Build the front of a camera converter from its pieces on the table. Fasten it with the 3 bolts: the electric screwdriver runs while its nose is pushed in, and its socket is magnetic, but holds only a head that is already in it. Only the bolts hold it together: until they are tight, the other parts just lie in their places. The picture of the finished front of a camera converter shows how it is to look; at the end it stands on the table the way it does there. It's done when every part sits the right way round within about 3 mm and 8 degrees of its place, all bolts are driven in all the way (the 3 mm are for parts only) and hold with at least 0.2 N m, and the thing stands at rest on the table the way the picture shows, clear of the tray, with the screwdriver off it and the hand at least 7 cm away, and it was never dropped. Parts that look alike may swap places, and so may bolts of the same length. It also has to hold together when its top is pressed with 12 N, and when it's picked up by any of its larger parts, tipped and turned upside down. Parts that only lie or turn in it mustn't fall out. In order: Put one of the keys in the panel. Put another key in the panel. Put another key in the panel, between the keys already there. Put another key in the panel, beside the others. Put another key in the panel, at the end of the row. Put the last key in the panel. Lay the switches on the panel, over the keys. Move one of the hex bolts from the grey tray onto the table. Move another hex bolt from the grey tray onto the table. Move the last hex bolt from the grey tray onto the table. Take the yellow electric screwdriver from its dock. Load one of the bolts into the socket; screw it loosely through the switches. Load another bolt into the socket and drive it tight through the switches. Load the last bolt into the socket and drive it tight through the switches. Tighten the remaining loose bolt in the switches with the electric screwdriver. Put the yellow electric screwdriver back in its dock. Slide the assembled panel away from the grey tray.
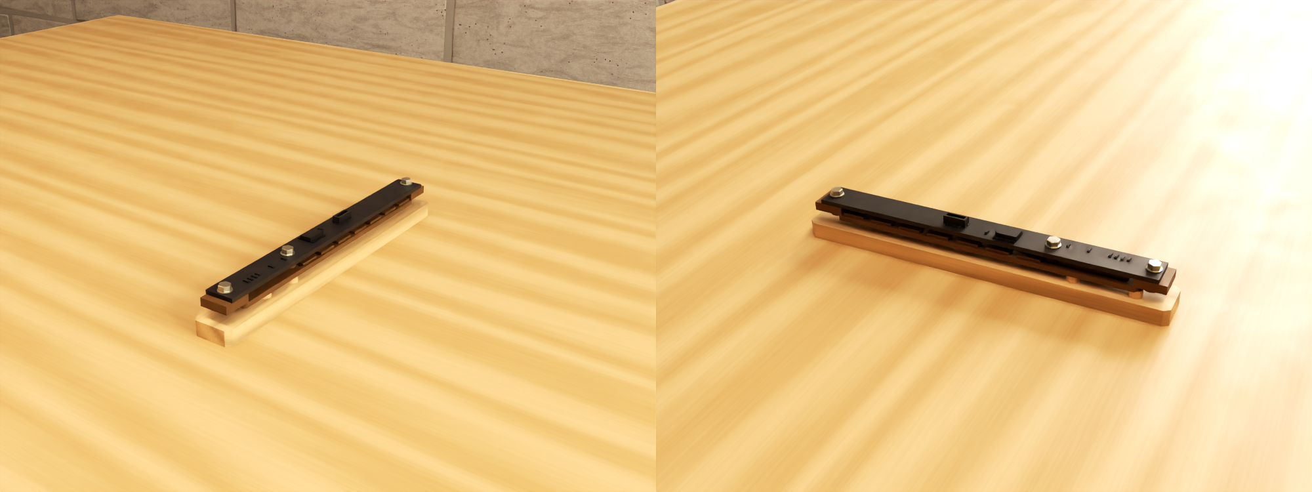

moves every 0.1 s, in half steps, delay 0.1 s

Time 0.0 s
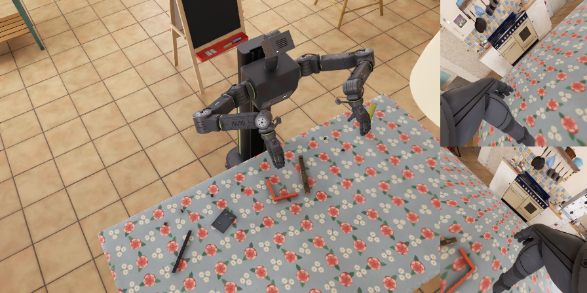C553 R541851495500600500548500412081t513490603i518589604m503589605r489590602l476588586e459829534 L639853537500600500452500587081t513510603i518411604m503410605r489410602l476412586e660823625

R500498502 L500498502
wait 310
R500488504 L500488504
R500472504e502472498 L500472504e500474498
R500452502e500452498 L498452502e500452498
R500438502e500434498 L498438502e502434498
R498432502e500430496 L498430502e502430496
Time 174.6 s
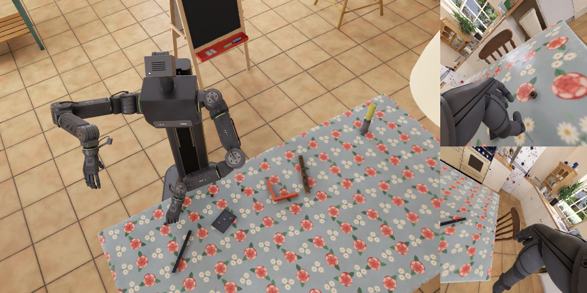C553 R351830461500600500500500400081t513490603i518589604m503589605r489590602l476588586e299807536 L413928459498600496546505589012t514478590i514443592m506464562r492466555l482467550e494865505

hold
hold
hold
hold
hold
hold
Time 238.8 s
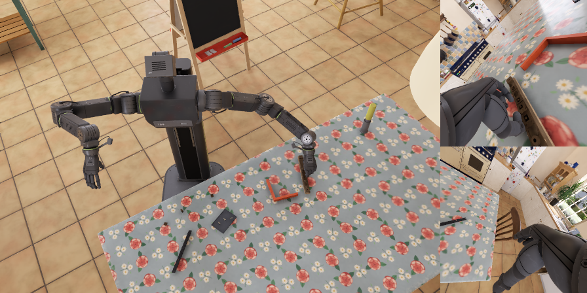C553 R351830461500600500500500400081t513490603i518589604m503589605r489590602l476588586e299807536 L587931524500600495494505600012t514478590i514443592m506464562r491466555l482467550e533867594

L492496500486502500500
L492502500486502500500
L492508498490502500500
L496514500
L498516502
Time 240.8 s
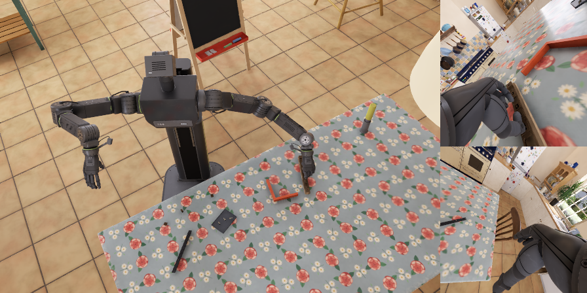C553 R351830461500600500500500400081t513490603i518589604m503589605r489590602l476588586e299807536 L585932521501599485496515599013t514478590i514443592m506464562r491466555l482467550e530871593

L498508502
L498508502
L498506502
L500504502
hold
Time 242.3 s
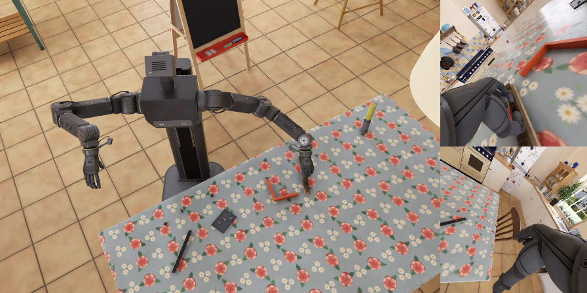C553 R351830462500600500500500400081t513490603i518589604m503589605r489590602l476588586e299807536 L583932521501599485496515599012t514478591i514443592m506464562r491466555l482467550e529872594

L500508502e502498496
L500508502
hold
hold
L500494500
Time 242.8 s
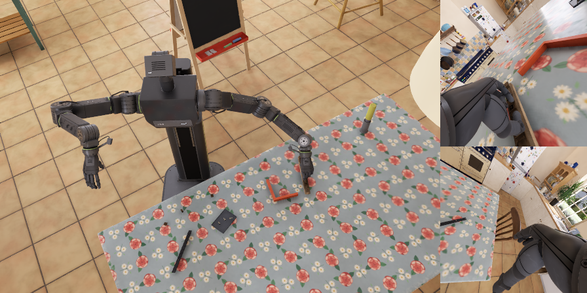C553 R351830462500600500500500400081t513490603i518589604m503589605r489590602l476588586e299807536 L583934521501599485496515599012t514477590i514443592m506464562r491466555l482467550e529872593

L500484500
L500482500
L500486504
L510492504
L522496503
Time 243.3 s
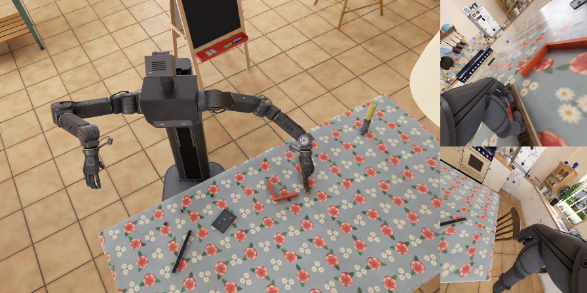C553 R351830461500600500500500400081t513490603i518589604m503589605r489590602l476588586e299807536 L584932521501599485496515599012t514478591i514443592m506464562r491466555l482467550e530871594

L522502503
L514506502
L504508502
L500508502
L498508502
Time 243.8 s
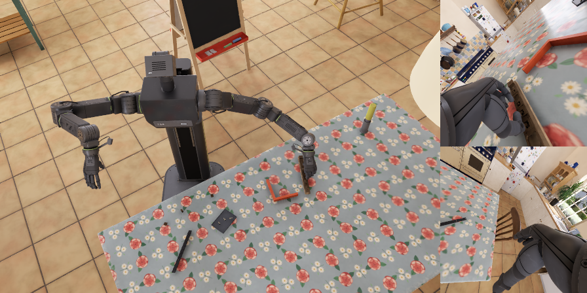C553 R351830461500600500500500400081t513490603i518589604m503589605r489590602l476588586e299807536 L587933521501599485496515599012t514478591i514443592m506464562r491466555l482467550e531871591

L498508502
L498506500
hold
L500492500
L498482500
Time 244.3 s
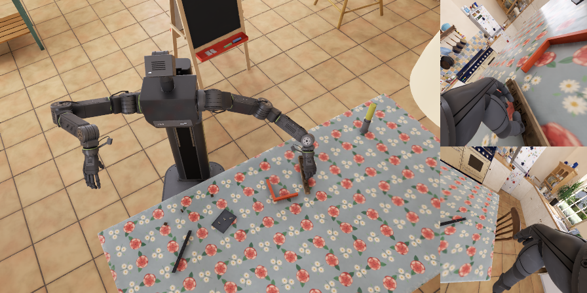C553 R351830462500600500500500400081t513490603i518589604m503589605r489590602l476588586e299807536 L587934521501599485496515599012t514478590i514443592m506464562r491466555l482467550e531872590

L498480500
hold
L498494512510500500500
L497496522520500501500
L497498522520500501500
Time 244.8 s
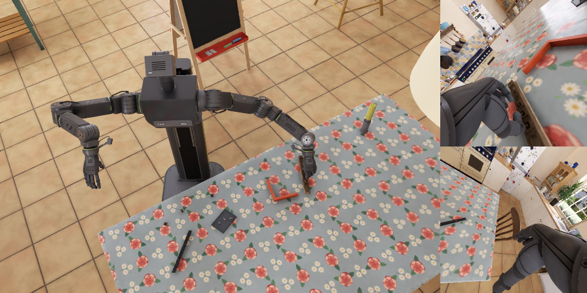C553 R351830462500600500500500400081t513490603i518589604m503589605r489590602l476588586e299807536 L587931522501599488496512599012t514478591i514443592m506464562r491466555l482467550e531870592

hold
hold
L498498502
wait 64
L500492500
L504480498
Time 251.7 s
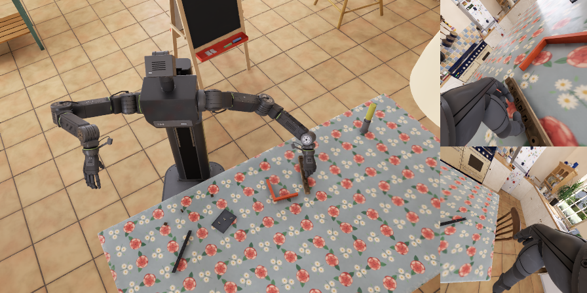C553 R351830461500600500500500400081t513490603i518589604m503589605r489590602l476588586e299807536 L587931524501600495496505600012t514478591i514443592m506464562r491466555l482467550e533867593

L518476491
L539482477
L551492470500500502500
L549500472
L537500481
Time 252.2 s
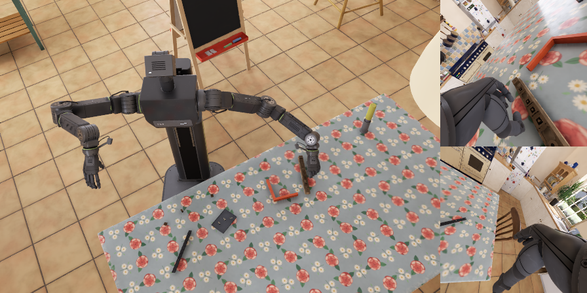C553 R351830462500600500500500400081t513490603i518589604m503589605r489590602l476588586e299807536 L592928520500600495496505600012t514478591i514443592m506464562r491466555l482467550e535866586

hold
hold
hold
hold
L500498500
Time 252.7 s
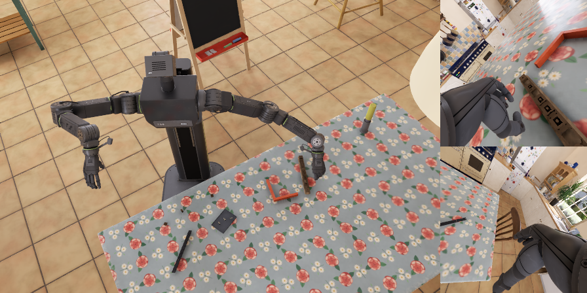C553 R351829462500600500500500400081t513490603i518589604m503589605r489590602l476588586e299807536 L597929518499600495496505600012t514478591i514443592m506464562r491466555l482467550e537865578

hold
hold
L498498502
hold
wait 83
L494492500
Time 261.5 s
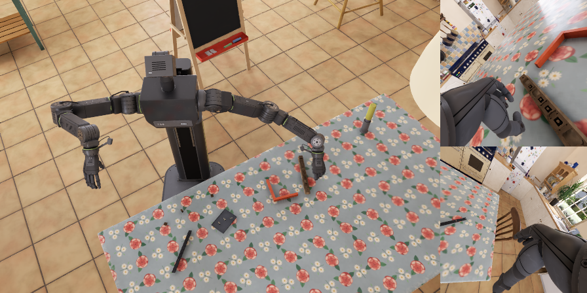C553 R351830461500600500500500400081t513490603i518589604m503589605r489590602l476588586e299807536 L597929518500600495496505600012t514478591i514443592m506464562r491466555l482467550e537865578

L484480497500502500500
L460474491500506500500e498486546
L427478484500512500500
L399488479500516500500
L383492474498518500500
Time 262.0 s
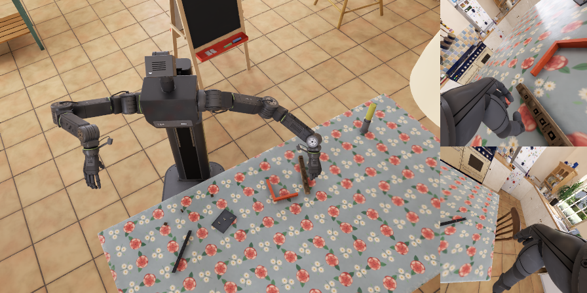C553 R351830462500600500500500400081t513490603i518589604m503589605r489590602l476588586e299807536 L589925515500600496500504600012t514478591i514443592m506464562r491466555l482467550e537863584

L377496472498520500500
L377498470498520502500e487498538
L375502470500520502500
L373502470500520502500
L373502468498522502500
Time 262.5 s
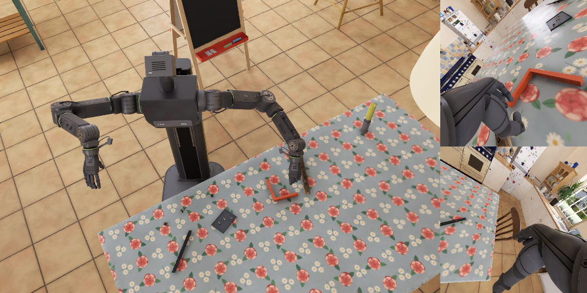C553 R351830461500600500500500400081t513490603i518589604m503589605r489590602l476588586e299807536 L562925509500600496515504599012t514478591i514443592m506464562r491466555l482467550e534863595

L375500466498522502500e502494502
L377498466498520502500
L377498468500520502500
L379498468500520502500
L379498468500520502500
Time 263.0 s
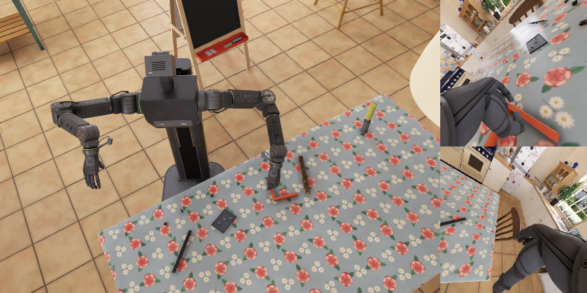C553 R351830461500600500500500400081t513490603i518589604m503589605r489590602l476588586e299807536 L535925502499600496530504595012t514478591i514443592m506464562r491466555l482467550e534862596

L377498466498520502500
L377498466498520502500
L375498468498520502500
L375498470500520502500
L377500470500520500500
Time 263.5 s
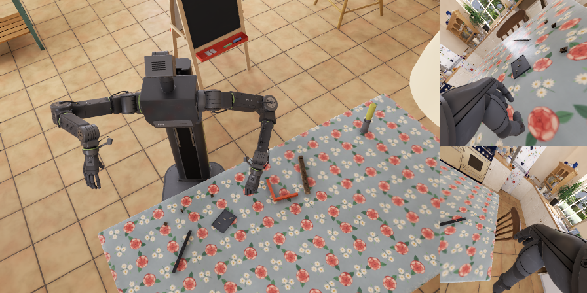C553 R351830461500600500500500400081t513490603i518589604m503589605r489590602l476588586e299807536 L508925495498600496544505590012t514478591i514443592m506464562r491466555l482467550e536864588

L381500468498520500500
L383500466498520502500
L383500466498520502500
L381502466498520502500
L381500464498522500500
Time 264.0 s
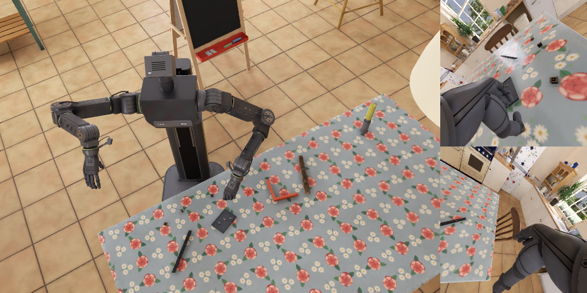C553 R351830461500600500500500400081t513490603i518589604m503589605r489590602l476588586e299807536 L481926488498600496557505582012t514478591i514443592m506464562r491466555l482467550e532875575

L379500464500522500500
L377500464500520500500
L377500466500520502500
L377500468498520502500e418552429
L379498470498520500500
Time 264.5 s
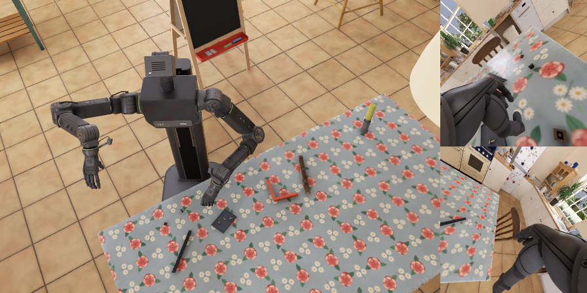C553 R351830461500600500500500400081t513490603i518589604m503589605r489590602l476588586e299807536 L455927480497600497569505573012t514478591i514443592m506464562r491466555l482467550e518889559

L381498468498520500500
L389496470500518500500
L403498473500516500500
L423498479498512500500
L450498486498508502500
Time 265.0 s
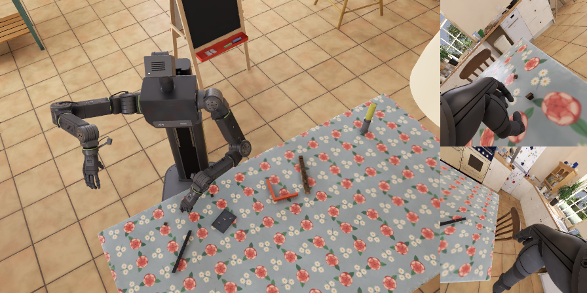C553 R350830461500600500500500400081t513490603i518589604m503589605r489590602l476588586e299807536 L430927474497600497578504562012t514478591i514443592m506464562r491466555l482467550e500897544

L470496493498506502500
L482498497
L484498497
L486500498500502500500
L488500498
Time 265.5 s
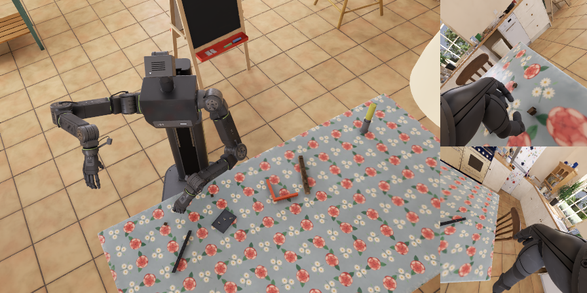C553 R350830462500600500500500400081t513490603i518589604m503589605r489590602l476588586e299807536 L423927472496600496580505559012t514478591i514443592m506464562r491466555l482467550e494897540

hold
hold
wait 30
L502500504
L502514510500498500500
L503528518500496500500
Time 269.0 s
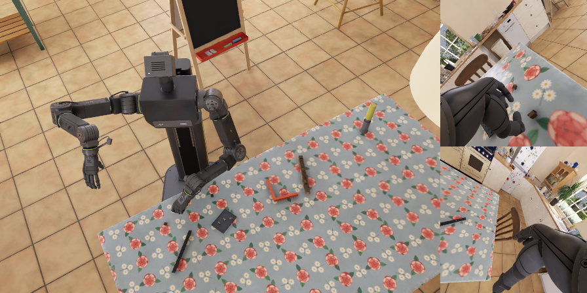C553 R350830461500600500500500400081t513490603i518589604m503589605r489590602l476588586e299807536 L422927471496600497581505559012t514478591i514443592m506464562r491466555l482467550e493897539

L503538524500496502500
L505540522500496502500
L505536516
L506530510500498500500
L508520508
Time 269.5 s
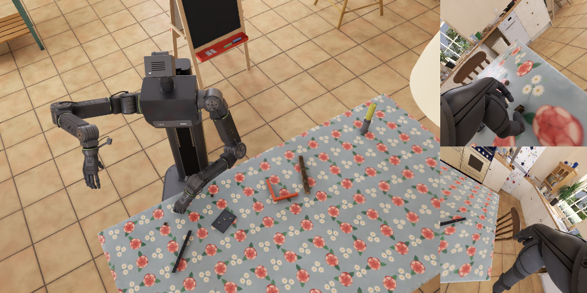C553 R350830462500600500500500400081t513490603i518589604m503589605r489590602l476588586e299807536 L422934475496600497579505561012t514478591i514443592m506464562r491466555l482467550e493899544

L510510508
L512502510
L512498510
L514492510
L512486508
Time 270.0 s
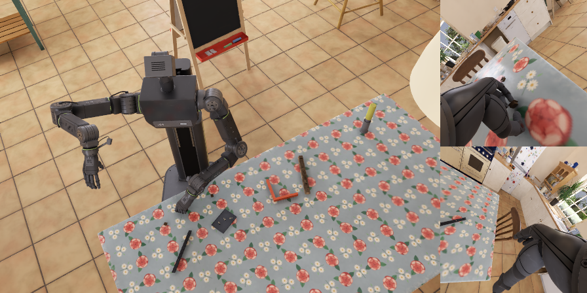C553 R350830461500600500500500400081t513490603i518589604m503589605r489590602l476588586e299807536 L424937477496600497579505561012t514478591i514443592m506464562r491466555l482467550e495900547

L510480500
L508478492
L507476482
L505476476
L503484480
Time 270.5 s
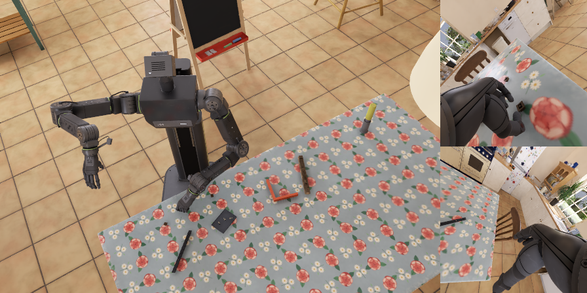C553 R350830461500600500500500400081t513490603i518589604m503589605r489590602l476588586e299807536 L426933476496600497579505561012t514478591i514443592m506464562r491466555l482467550e497899546

hold
hold
hold
hold
hold
hold
hold
hold
hold
hold
hold
hold
hold
hold
hold
L502498502
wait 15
L498508506
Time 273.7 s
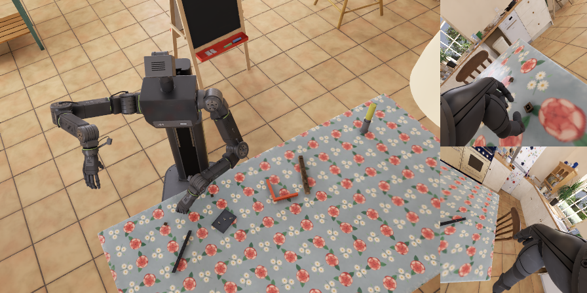C553 R350830461500600500500500400081t513490603i518589604m503589605r489590602l476588586e299807536 L426931474496600497579505561012t514478591i514443592m506464562r491466555l482467550e496898543

L492518512500498498500
L487526516
L489526516502498498500
L492524512502500498500
L496520508
